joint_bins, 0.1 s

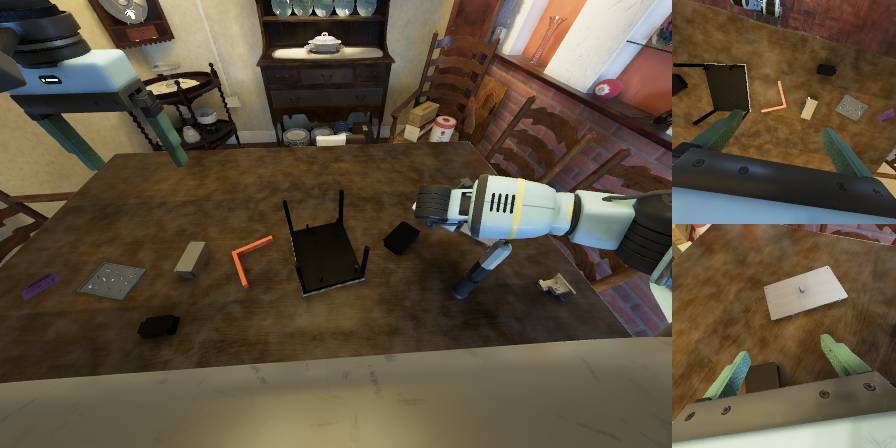R joints 98 43 -104 98 -141 86 115, 567 -338 130, 44 -50 -75, -75 -66 0, 98. L joints -11 142 41 102 132 -81 40, 446 263 438, 0 0 -100, 0 100 0, 110. Torso joints 468. Base. Camera 149 -6 623, 64 -4 -77, -6 -100 0

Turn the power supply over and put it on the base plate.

128 128 128 127 128 127 128 227 128 129 128 127 128 128 128 255 128 128 140 128
